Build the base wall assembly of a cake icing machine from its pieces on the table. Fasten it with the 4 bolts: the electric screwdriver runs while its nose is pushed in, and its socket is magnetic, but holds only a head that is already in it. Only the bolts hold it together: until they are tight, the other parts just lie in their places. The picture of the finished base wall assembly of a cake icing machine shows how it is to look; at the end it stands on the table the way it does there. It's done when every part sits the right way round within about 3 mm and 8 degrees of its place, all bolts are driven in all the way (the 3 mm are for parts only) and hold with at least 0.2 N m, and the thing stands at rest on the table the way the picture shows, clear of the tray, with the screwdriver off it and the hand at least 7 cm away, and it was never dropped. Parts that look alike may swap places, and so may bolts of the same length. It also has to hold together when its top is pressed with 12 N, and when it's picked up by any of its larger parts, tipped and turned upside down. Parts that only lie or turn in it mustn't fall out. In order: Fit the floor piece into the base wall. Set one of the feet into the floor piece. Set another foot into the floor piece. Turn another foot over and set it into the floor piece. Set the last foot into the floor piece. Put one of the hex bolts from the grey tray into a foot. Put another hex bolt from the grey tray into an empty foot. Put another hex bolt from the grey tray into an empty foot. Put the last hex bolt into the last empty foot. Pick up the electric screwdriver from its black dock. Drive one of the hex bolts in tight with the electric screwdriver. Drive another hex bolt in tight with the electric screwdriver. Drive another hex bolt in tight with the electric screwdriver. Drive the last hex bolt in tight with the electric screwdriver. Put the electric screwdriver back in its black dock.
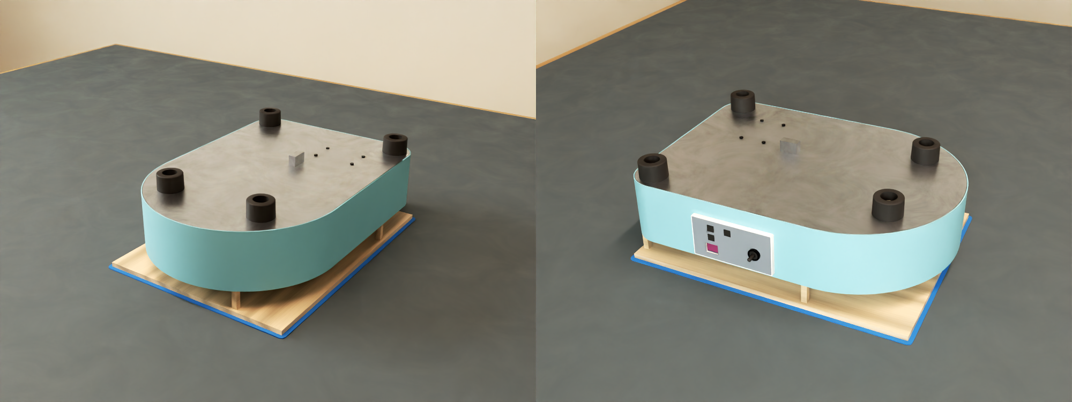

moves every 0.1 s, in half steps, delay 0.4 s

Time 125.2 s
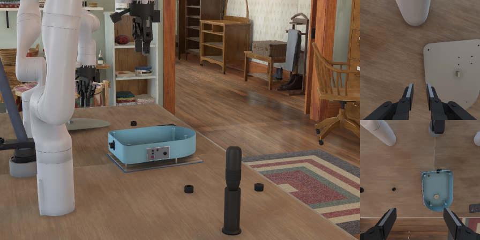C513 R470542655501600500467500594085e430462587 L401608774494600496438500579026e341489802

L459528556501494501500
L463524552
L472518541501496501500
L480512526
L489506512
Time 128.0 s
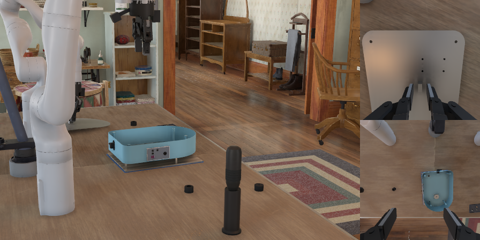C513 R470542655501600500467500594085e430462587 L383628797493600495432499573026e323506811

hold
hold
hold
hold
hold
hold
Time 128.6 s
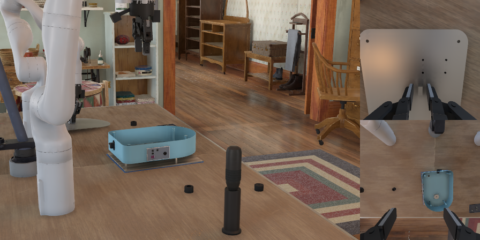C513 R470542655501600500467500594085e430462587 L383629797492600495432499573014e324506812

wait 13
L500492500
L500478500
L500464503
L500454503
L500466500
L500482500
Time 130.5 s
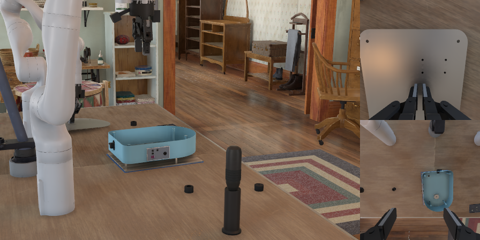C513 R470542655501600500467500594085e430462587 L382629797492600495432499573008e323505811

hold
L501496501
hold
hold
hold
